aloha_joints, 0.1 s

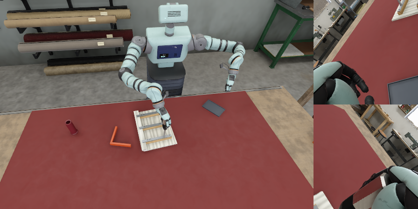R joints 85 41 -48 67 86 -79 43, 704 -123 188, 1 5 -100, 94 34 3, 25, tips 4 20 103, 19 57 105, 3 57 105. L joints 20 83 2 121 100 -78 41, 470 342 171, 0 0 -100, -94 34 0, 2, tips 15 -29 91, 15 -51 91, 6 -36 63. Torso joints 177. Base. Camera 1252 -260 981, -66 10 -75, 14 99 1
[0.352, 1.451, 0.035, 2.120, 1.737, -1.365, 0.715, 0.02, 0.015, -0.029, 0.091, 0.015, -0.051, 0.091, 0.006, -0.036, 0.063, 1.478, 0.710, -0.833, 1.163, 1.492, -1.370, 0.745, 0.31, 0.004, 0.020, 0.103, 0.019, 0.057, 0.105, 0.003, 0.057, 0.105, 0.177, 0.000, 0.000, 0.000]

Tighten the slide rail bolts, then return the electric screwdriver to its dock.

[0.356, 1.452, 0.033, 2.119, 1.739, -1.366, 0.716, 0.03, 0.015, -0.029, 0.091, 0.015, -0.051, 0.092, 0.006, -0.036, 0.063, 1.472, 0.712, -0.834, 1.166, 1.492, -1.369, 0.745, 0.12, 0.010, 0.042, 0.097, 0.017, 0.042, 0.100, 0.003, 0.050, 0.102, 0.177, 0.000, 0.000, 0.000]
